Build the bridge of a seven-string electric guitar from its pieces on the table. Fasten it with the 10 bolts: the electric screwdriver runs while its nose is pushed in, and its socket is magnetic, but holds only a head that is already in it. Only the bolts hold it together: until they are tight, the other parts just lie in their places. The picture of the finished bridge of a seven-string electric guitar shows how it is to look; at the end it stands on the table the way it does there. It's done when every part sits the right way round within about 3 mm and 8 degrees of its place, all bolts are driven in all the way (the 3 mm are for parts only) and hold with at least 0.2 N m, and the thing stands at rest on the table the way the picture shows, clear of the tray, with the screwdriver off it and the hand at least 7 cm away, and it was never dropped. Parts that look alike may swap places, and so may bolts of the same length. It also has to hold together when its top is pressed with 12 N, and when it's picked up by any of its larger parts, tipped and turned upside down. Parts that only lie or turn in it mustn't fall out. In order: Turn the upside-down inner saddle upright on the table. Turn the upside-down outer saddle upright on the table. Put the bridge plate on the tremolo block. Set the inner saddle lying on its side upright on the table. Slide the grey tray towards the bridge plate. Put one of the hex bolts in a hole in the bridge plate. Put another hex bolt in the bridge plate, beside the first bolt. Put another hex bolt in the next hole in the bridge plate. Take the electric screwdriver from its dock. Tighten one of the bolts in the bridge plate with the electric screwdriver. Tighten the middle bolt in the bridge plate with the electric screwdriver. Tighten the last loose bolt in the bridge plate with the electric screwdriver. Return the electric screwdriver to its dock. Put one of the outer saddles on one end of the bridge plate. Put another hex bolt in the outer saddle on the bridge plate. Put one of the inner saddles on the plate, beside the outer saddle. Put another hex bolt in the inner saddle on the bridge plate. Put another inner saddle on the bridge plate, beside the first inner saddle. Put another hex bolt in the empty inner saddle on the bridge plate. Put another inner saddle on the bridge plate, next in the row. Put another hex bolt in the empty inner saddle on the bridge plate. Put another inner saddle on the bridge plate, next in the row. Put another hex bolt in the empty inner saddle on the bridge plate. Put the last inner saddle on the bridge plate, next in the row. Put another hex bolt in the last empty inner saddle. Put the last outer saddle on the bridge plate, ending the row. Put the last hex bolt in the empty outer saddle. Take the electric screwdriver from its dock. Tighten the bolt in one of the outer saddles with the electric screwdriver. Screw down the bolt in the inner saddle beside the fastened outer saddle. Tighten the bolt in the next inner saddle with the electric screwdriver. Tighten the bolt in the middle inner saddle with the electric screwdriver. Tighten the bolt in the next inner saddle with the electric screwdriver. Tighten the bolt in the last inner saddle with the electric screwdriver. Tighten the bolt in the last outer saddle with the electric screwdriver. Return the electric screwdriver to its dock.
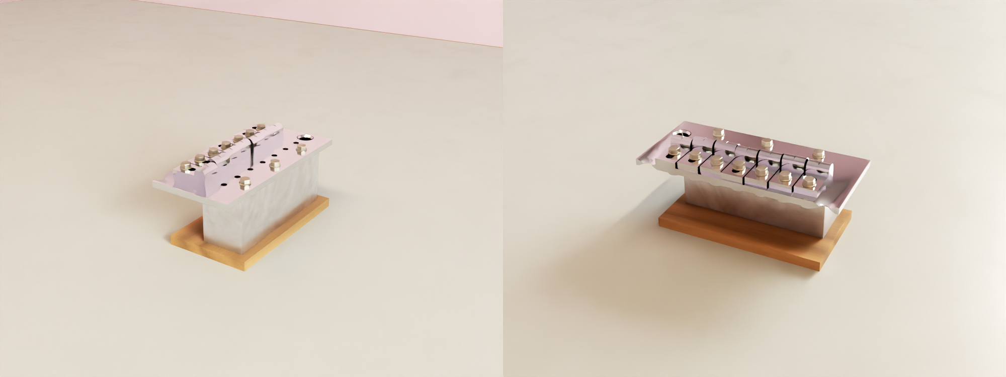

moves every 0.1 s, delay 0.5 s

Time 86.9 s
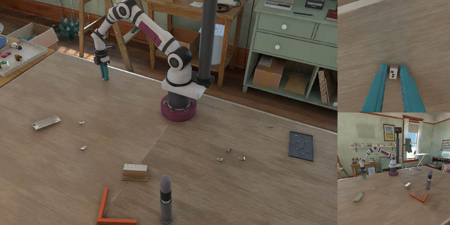C542 R415741588498600502568503427021

R500497499507535495500
R500498499509534495500
R500499499510534495500
R499499499511534496500
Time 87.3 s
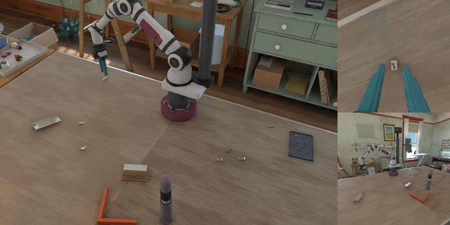C542 R415732587501600505552503415029

R499499500513534497500
R500500499514533498500
R499500499515532499500
R499500499516532500500
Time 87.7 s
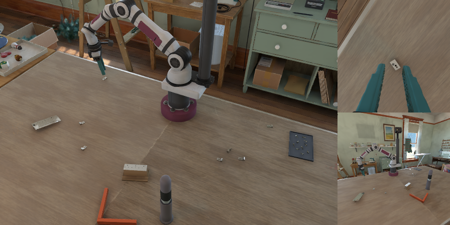C542 R415730585514598511504511401029

R500499500517532501500
R501499500518531502500
R500500500519530503500
R499500499519529504500
